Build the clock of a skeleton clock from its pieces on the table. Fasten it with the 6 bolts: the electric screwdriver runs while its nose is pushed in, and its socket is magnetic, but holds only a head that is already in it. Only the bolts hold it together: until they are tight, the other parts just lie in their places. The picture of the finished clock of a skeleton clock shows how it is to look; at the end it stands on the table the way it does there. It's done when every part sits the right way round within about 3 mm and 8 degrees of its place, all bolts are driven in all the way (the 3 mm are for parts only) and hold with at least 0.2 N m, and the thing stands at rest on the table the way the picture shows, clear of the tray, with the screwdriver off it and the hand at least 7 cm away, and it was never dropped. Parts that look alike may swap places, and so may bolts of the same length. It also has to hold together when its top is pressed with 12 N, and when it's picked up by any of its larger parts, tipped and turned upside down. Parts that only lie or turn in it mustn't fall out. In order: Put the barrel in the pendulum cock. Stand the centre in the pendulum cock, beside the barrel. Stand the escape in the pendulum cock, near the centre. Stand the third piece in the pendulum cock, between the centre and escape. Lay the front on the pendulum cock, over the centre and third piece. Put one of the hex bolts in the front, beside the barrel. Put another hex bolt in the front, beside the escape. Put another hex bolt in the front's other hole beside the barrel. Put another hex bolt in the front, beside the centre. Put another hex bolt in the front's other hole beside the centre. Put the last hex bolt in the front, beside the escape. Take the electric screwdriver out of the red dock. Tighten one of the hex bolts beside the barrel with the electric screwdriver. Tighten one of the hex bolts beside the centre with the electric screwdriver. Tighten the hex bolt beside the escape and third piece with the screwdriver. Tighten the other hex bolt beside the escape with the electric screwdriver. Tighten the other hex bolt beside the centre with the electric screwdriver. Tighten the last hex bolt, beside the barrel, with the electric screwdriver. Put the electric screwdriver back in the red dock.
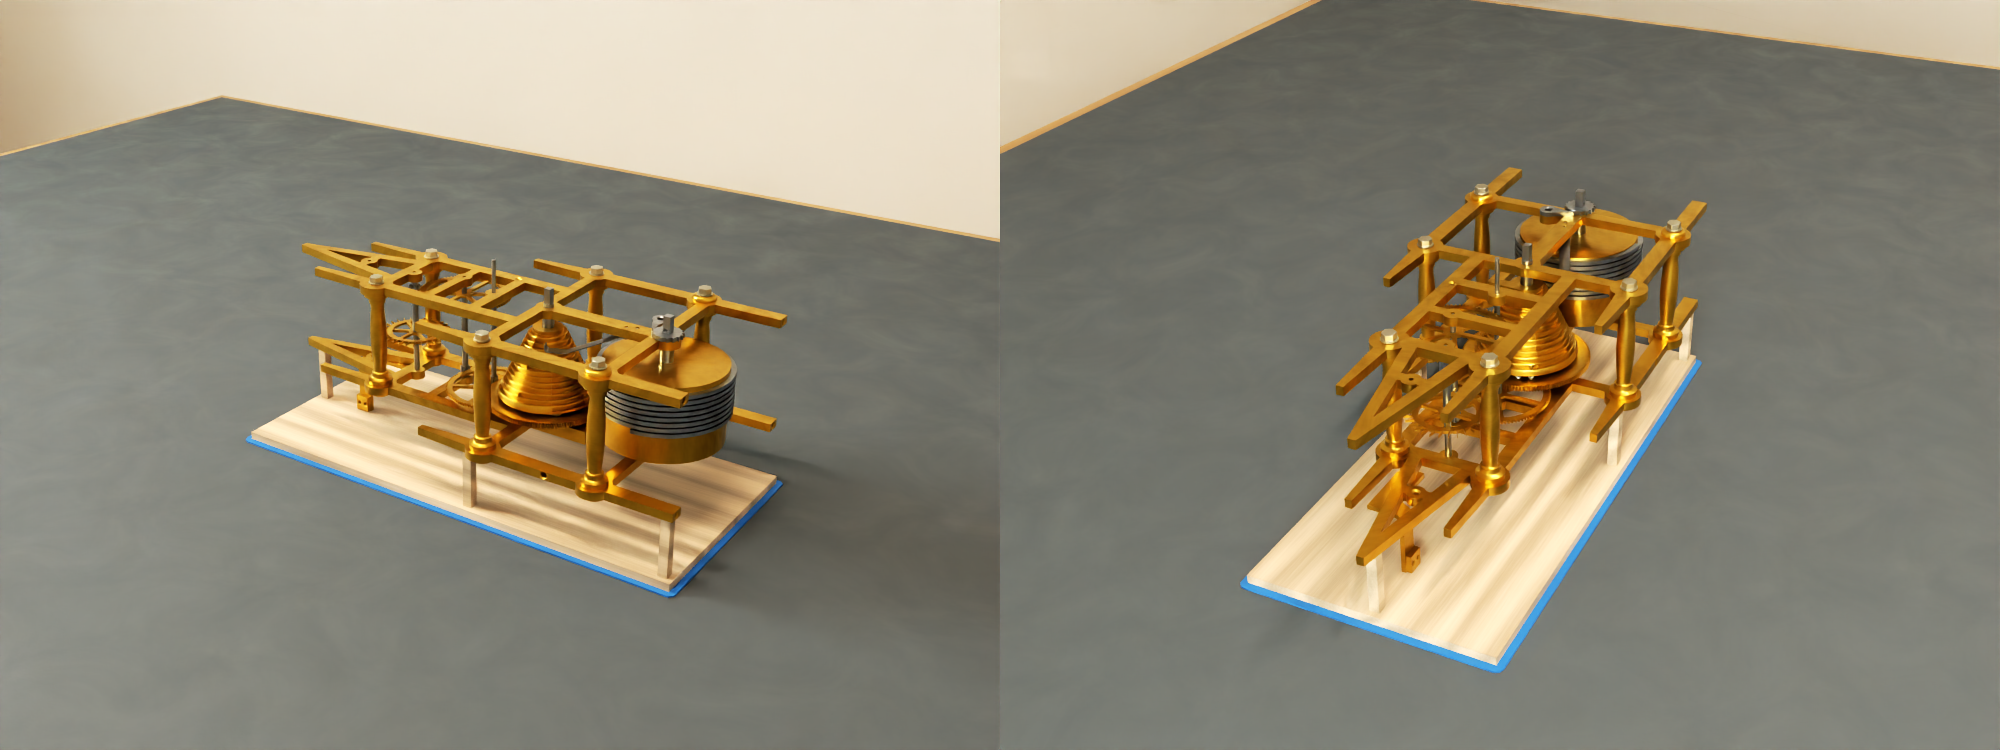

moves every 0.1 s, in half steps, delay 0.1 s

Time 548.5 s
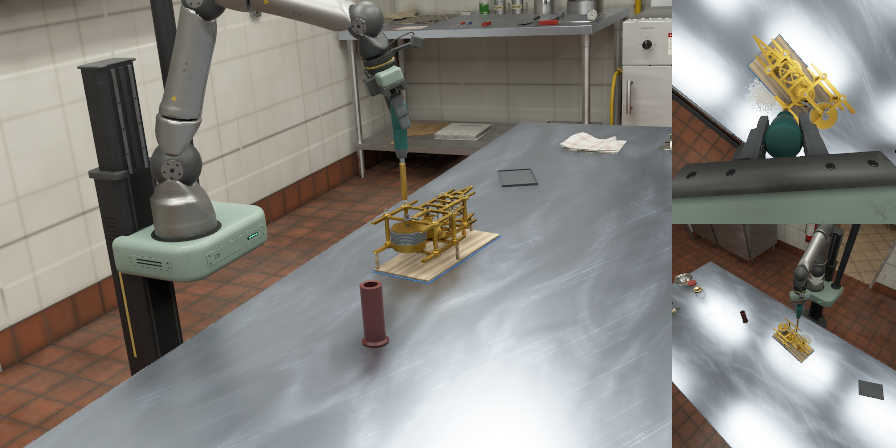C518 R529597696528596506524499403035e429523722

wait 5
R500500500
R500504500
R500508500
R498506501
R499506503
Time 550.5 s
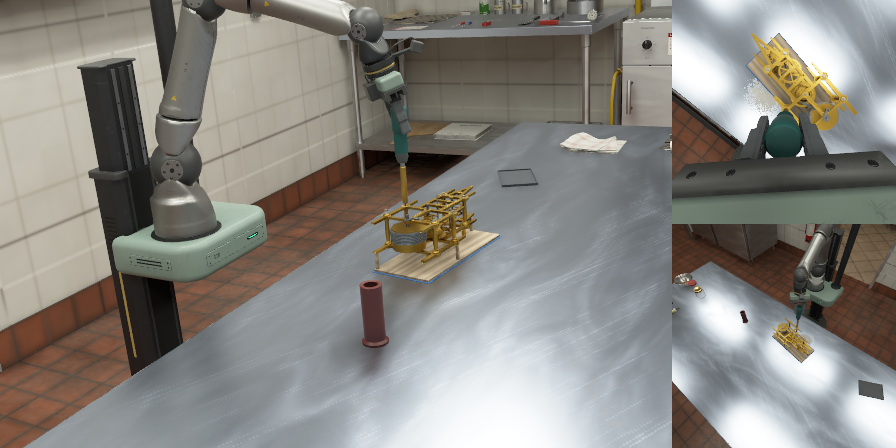C518 R529600696528596506524499403035e430523722

hold
R501510502
hold
hold
hold
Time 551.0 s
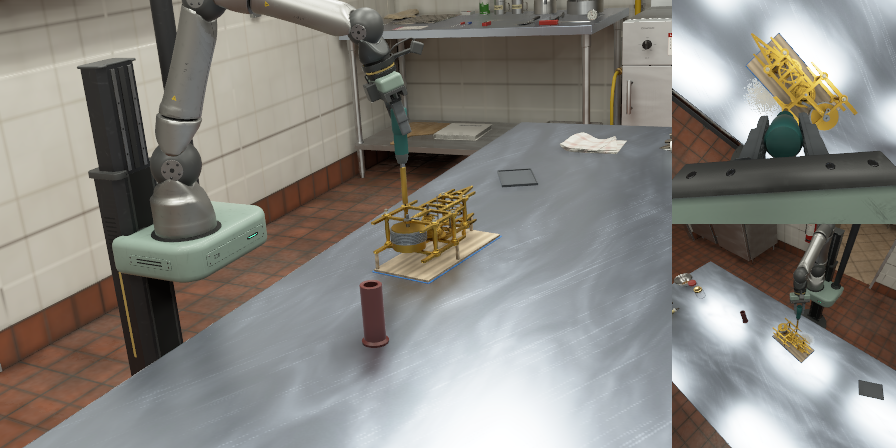C518 R529600696528596506524499403035e430523722

R500510500
hold
hold
R501510502
hold
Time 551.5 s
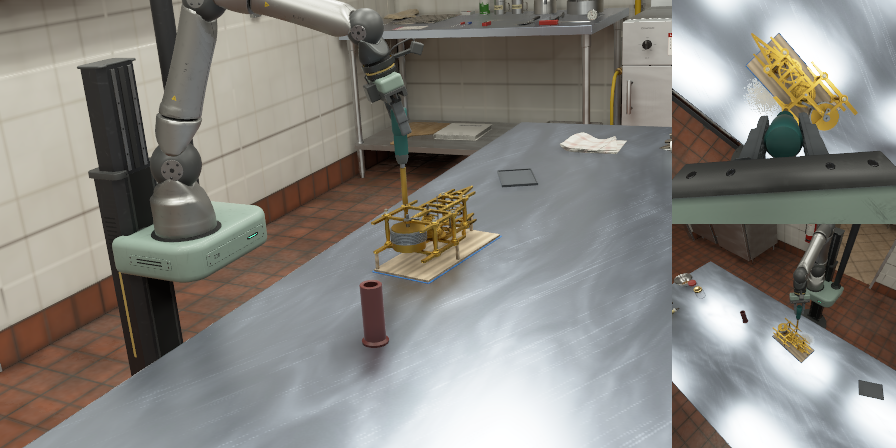C518 R529600696528596506524499403035e430523722

hold
R500510500
hold
R500510500
R501510502
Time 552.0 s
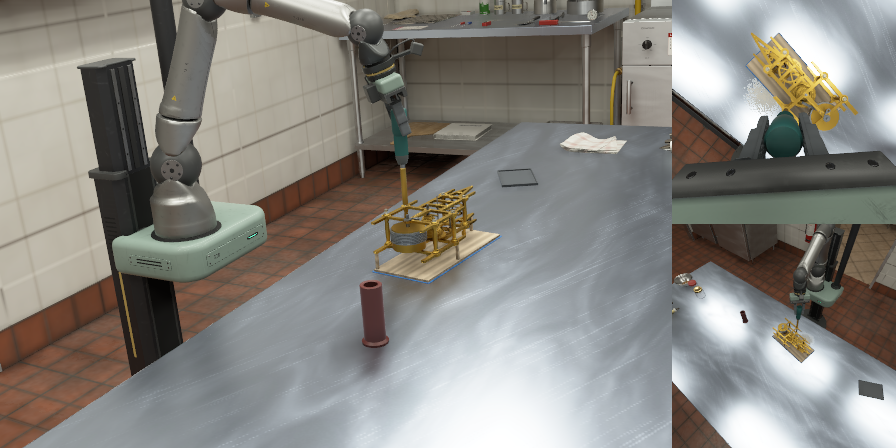C518 R529600696528596506524499403035e430523722

R501512502
hold
hold
hold
hold
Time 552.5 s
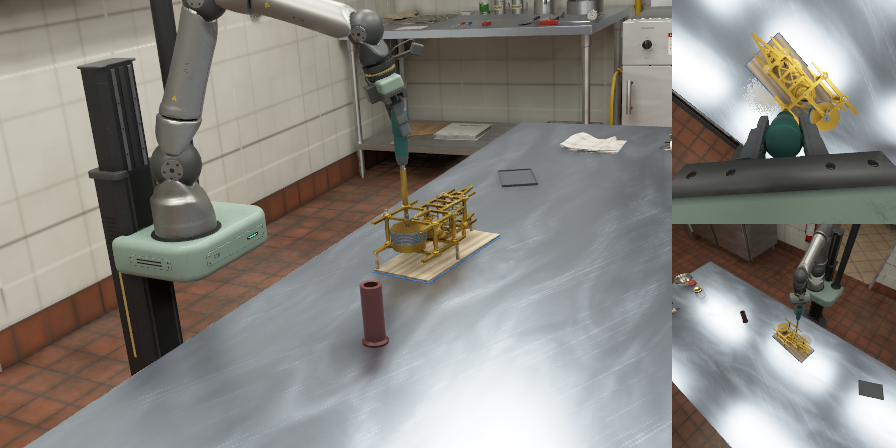C518 R529601696528596506524499403035e430523722

R500510500
R500512500
hold
hold
hold
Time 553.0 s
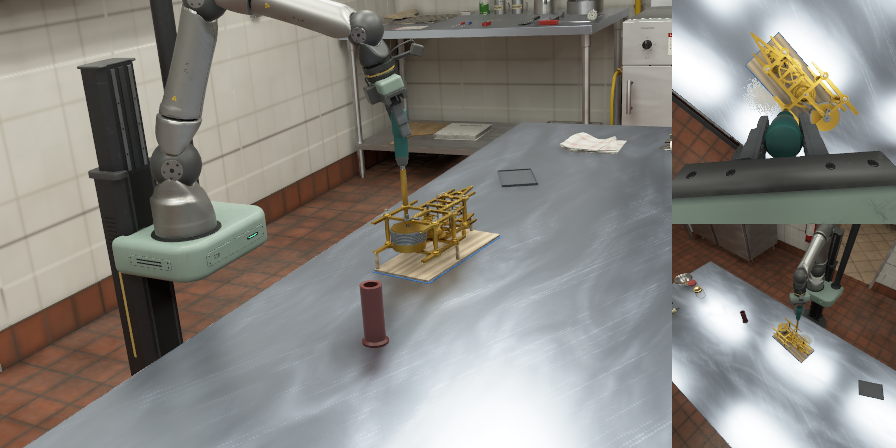C518 R529601696528596506524499403035e430523721

hold
R500512500
hold
hold
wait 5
Re501500489
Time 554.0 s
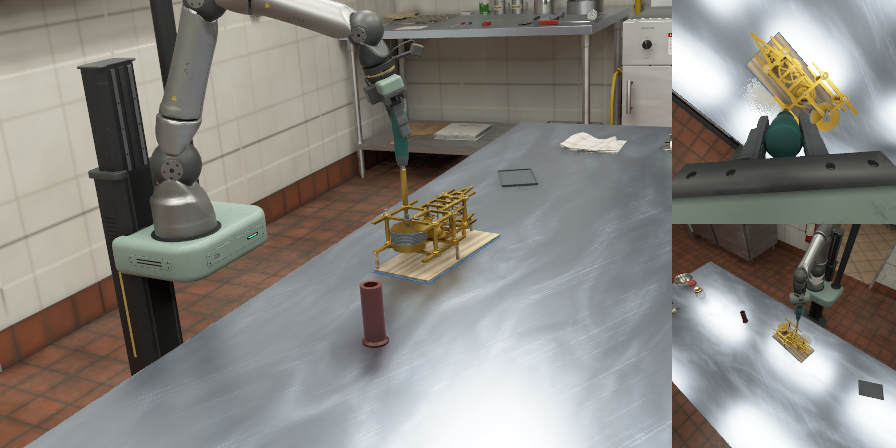C518 R529601696528596506524499403035e430523721

hold
hold
R501512502
hold
R501508502
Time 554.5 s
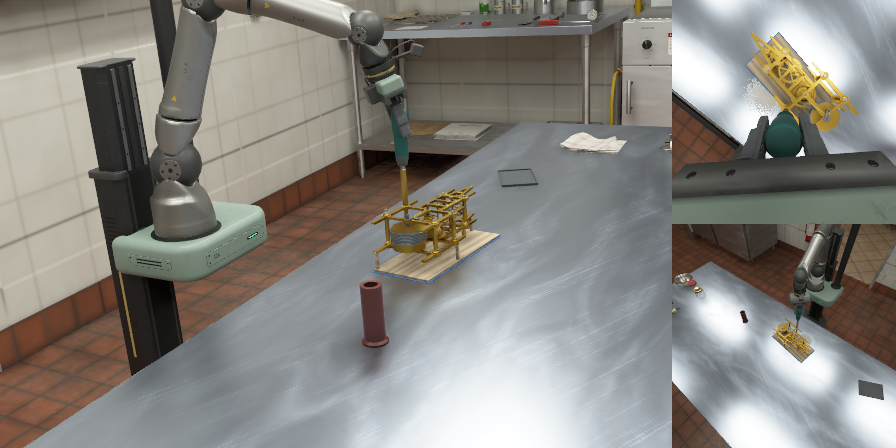C518 R529601696528596506524499403035e430523720

R500500500
R500488500
R498474501
R492462494
R475460470
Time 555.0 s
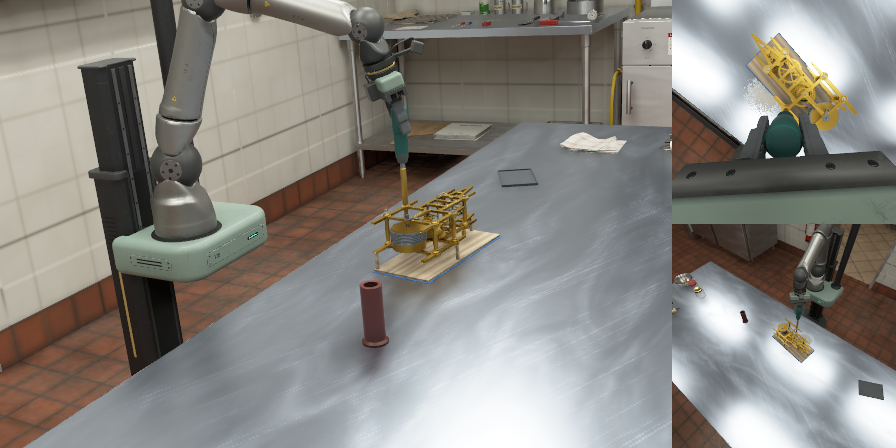C518 R529597696528596506524499403035e428522720

R461472448
R451484438
R457496443500502500500
R474510462
R491516486
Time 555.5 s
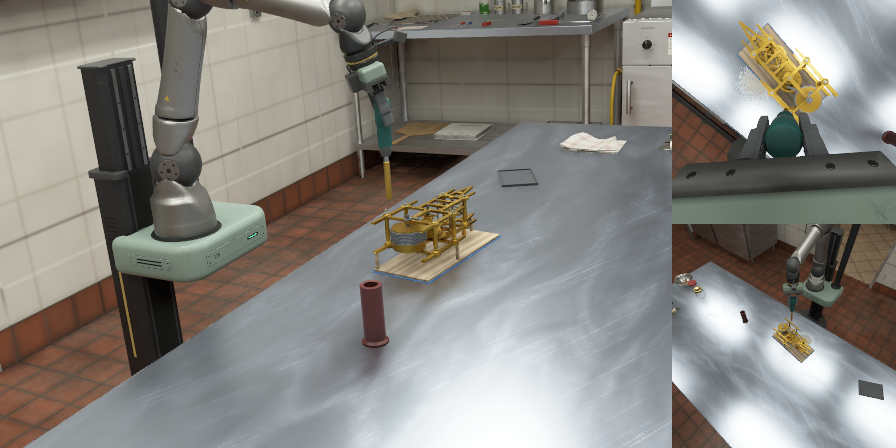C518 R518593682528596506523499403035e423521718

R497512499
hold
R500498500
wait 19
R500500500
R500502500
R498504501
